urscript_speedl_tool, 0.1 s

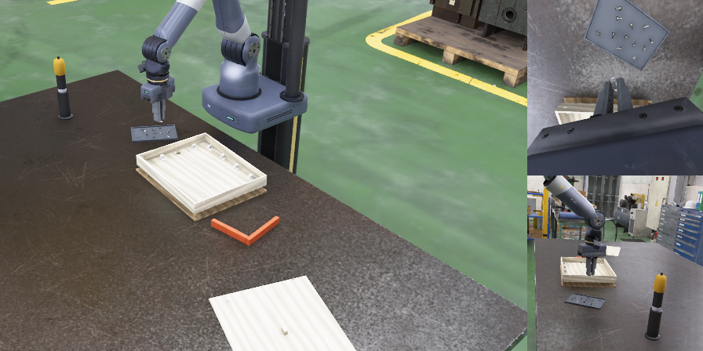R -279 958 1831, 0 100 0, 52 0 86, 9. Base. Camera 1062, 3 54 84, 100 -5 0

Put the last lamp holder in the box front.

speedl(in_tool([-0.220, -0.070, 0.014, -0.02, 0.08, 0.62]), a=5)
rq_move(238)
set_base([0.000, 0.000, 0.00])
